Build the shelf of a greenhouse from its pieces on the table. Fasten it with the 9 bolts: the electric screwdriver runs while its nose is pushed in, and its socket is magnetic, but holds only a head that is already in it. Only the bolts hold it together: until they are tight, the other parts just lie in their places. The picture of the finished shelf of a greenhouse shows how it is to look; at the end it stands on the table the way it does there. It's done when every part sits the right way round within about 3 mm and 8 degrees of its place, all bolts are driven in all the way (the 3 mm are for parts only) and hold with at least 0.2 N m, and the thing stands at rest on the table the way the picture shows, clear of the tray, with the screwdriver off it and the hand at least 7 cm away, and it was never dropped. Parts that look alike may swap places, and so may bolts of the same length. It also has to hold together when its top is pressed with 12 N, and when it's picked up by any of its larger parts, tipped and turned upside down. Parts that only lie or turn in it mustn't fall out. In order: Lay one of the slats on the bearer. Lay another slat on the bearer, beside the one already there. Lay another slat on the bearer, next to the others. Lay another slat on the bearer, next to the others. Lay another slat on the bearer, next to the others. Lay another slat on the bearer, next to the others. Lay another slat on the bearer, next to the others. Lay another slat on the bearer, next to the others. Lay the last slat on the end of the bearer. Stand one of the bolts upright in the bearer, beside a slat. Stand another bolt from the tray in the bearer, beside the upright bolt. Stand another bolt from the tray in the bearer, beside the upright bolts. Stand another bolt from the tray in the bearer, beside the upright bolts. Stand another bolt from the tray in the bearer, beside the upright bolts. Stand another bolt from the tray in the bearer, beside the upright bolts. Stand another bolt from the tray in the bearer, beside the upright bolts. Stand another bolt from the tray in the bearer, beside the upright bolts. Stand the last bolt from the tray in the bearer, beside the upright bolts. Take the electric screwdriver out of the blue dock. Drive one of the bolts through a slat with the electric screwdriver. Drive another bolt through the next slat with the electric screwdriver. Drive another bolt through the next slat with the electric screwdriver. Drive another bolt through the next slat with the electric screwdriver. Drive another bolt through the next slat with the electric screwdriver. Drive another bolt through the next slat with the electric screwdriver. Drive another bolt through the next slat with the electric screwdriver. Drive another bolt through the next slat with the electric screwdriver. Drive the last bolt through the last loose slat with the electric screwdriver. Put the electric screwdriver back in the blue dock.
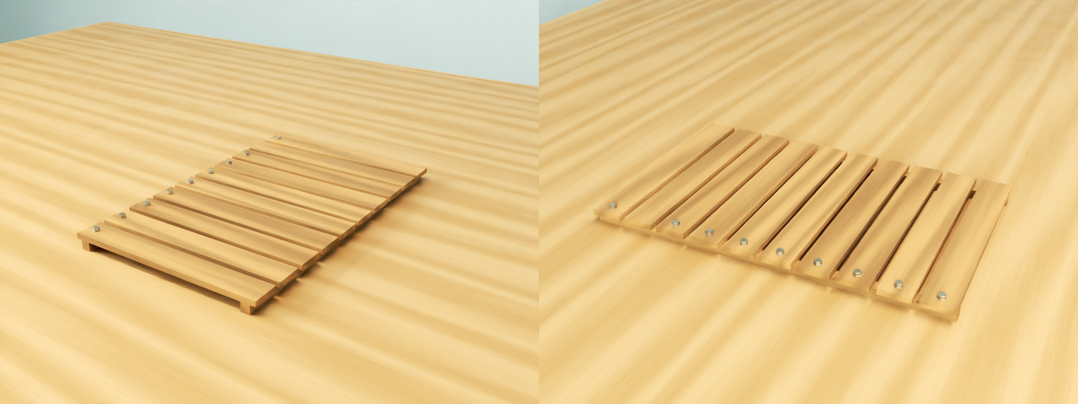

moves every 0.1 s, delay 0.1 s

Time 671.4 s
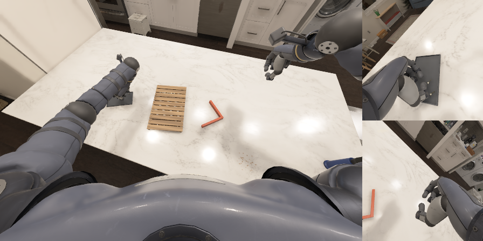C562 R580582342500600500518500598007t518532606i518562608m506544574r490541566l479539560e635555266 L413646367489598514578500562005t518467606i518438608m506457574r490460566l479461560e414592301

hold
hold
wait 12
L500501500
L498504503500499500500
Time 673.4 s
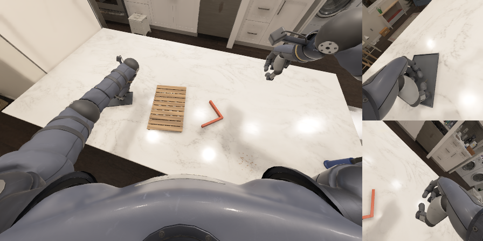C562 R580582342500600500518500598007t518532606i518562608m506544574r490541566l479539560e635555266 L412650369489599513576500565005t518467606i518438608m506457574r490460566l479461560e417591303

L498506501
L500502500
L500502500
hold
hold
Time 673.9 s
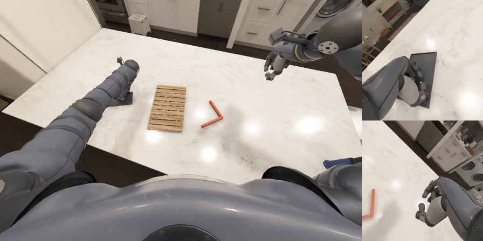C562 R580582342500600500518500598007t518532606i518562608m506544574r490541566l479539560e635555267 L411652370489598513576500565005t518467606i518439608m506457574r490460566l479461560e418591304

Lt500499500i500501500
L500503500500499500500
Lt500497499i500503499m500500499r500500498l500500498
Lt501495498i501505498m500500497r500500497l500500497
Lt501495498i501505498m500500497
L500502499t500496499m500500497r500500497l501500497
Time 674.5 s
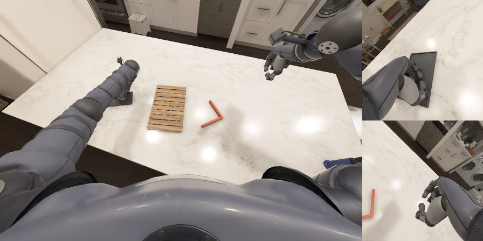C562 R580582342500600500518500598007t518532606i518562608m506544574r490541566l479539560e635555267 L411652370489598513576500565000t518463604i519442606m506457572r490460564l479461558e419591304

Lt500497500i500502500m500500497r500500497
Li500502500m500500497l500500498
Lt500498500i500502500m500500497r500500497l500500498
Lt500497500i501503500m500500497l500500498
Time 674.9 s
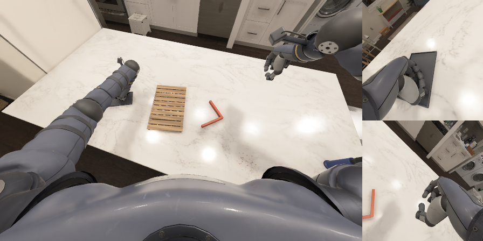C562 R580582342500600500518500598007t518532606i518562608m506544574r490541566l479539560e635555267 L411652370489598513576500565000t519460604i519445605m506457568r490460561l479461555e419591304

Lm500500497r500499497l500499498
Lt500497499m500500497
Lt500496499i500504499m500499498l500499499
Lr499499498l500499499
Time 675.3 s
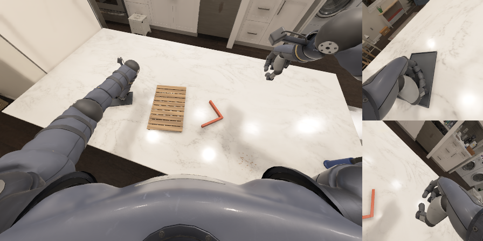C562 R580582342500600500518500598007t518532606i518562608m506544574r490541566l479539560e635555267 L411652370489598513576500565000t519459605i520446606m507457564r490459558l479460552e419591304

L499501500m500499499
L499498500t500495498m500499499l500499499
L500495501i501504498r500499499
L501493501i501505498l500499499
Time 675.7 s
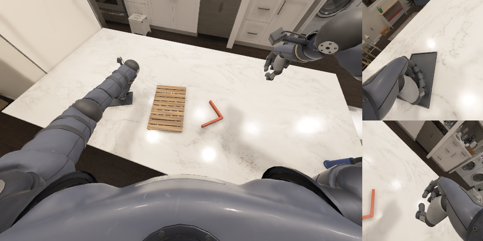C562 R580582342500600500518500598007t518532606i518562608m506544574r490541566l479539560e635555266 L411651370489599513576500565000t518459605i519446607m507455563r490458556l479459551e419591304

L501490501
L500486500r500499500
L499487500i501505497
hold
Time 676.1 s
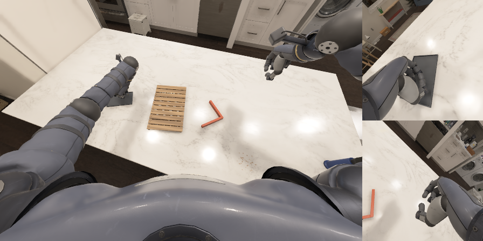C562 R580582342500600500518500598007t518532606i518562608m506544574r490541566l479539560e635555267 L411647370489598513576500565000t518459606i519446607m506455563r490457556l478458550e417590304

hold
L500500500
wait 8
Lt501495497
hold
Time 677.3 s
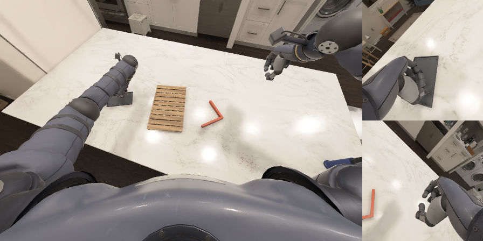C562 R580582342500600500518500598007t518532606i518562608m506544574r490541566l479539560e635555267 L411646370489598513576500565000t518459606i519446607m506455563r490457556l478458550e417590304

hold
hold
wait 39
L500498500
L500495500500501500500
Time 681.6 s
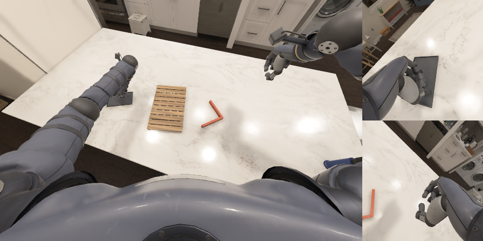C562 R580582342500600500518500598007t518532606i518562608m506544574r490541566l479539560e635555266 L411646370489598513576500565000t518459606i519446607m506455563r490457556l478458550e417590304

L503492501499503500500
L506490503499506499500
L513489508497511498500
L520490513495517497500e507489508
